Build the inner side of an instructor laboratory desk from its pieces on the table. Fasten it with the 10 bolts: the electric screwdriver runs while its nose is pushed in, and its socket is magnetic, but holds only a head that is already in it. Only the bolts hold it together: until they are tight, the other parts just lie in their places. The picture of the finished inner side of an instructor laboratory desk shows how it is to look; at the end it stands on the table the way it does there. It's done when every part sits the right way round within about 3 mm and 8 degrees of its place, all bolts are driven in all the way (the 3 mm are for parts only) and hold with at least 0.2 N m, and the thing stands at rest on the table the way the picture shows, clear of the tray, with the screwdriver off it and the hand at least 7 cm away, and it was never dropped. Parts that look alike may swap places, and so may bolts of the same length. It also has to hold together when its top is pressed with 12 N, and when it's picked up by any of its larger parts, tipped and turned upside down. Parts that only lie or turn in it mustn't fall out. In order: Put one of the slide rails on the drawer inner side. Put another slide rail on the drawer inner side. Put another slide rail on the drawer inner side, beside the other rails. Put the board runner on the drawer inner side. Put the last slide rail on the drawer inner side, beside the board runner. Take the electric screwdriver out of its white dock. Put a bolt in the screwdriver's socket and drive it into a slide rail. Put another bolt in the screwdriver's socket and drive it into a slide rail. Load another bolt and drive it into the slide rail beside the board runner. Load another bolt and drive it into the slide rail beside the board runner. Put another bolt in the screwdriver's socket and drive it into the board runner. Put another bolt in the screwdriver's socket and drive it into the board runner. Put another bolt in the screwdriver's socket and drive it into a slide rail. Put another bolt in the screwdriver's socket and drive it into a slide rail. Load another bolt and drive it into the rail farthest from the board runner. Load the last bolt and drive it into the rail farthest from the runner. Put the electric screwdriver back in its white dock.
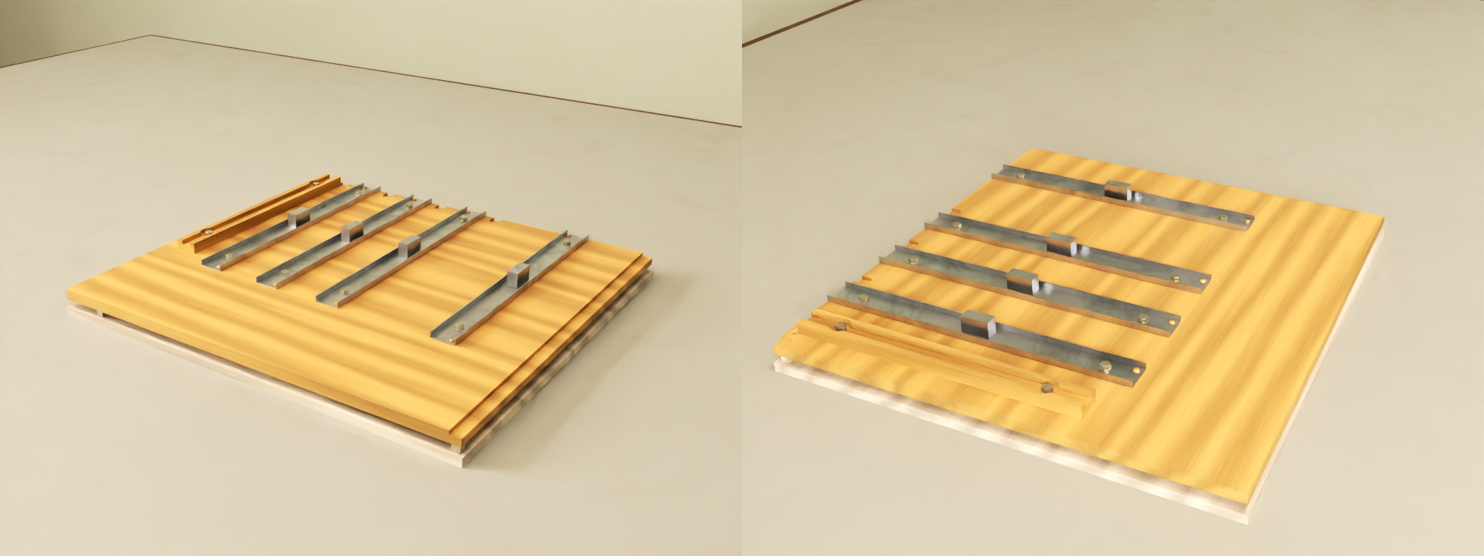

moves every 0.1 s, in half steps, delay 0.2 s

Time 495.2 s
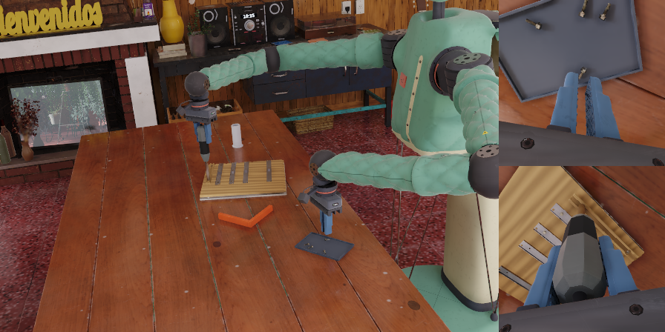C523 R444677739500600500416500555034e513628845 L542713623499600499460500592010e627630535

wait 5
L501498503
L497504501
L494510500
L494516500
L496518501
L498516499
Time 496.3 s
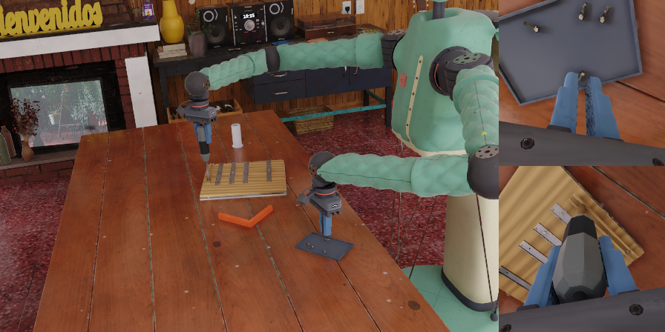C523 R444677739500600500416500555034e513628845 L542714623499600499460501592010e626630535

L500512500
L501508503
L501506503
L501504503
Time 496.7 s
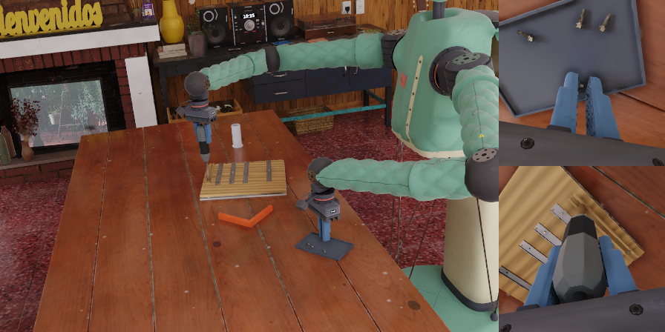C523 R444677739500600500416500555034e513628845 L541719623499600499460500592010e626632536

L501502503
hold
hold
L502498501500500500497
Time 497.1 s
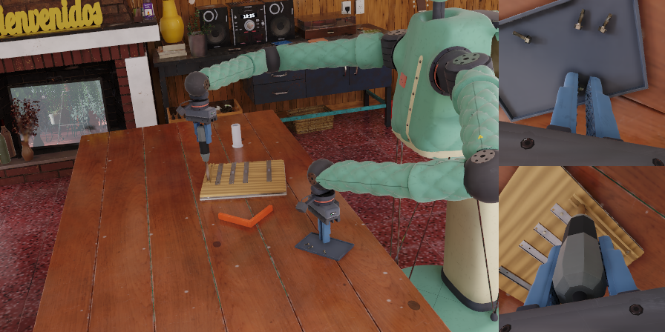C523 R444677739500600500416500555034e513628845 L541720623499600499460501592010e625633536

hold
hold
hold
hold
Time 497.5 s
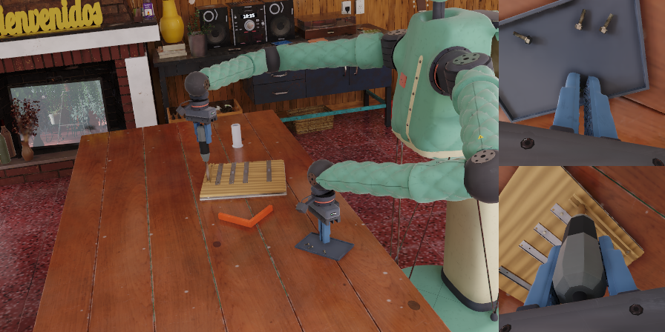C523 R444677739500600500416500555034e513628845 L541720623499600499460500592006e625633536

L501496503500500500497
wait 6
L499498502
L498498499
L497498497
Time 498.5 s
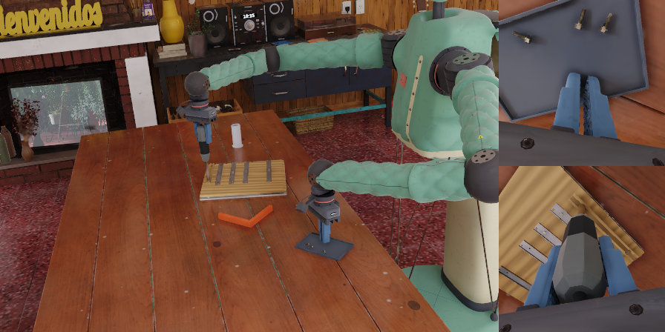C523 R444677739500600500416500555034e513628845 L541720623499600499460500592006e625633536

L494498492
L493498489
L494498492
L496498494
